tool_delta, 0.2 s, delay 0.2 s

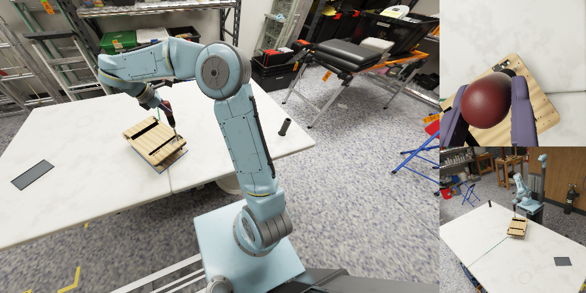R -203 361 468, 46 86 22, 43 0 -90, 34. Base. Camera 669, 0 78 62, 100 0 0

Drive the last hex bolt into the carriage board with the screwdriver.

R500505506500500500492 B500500500
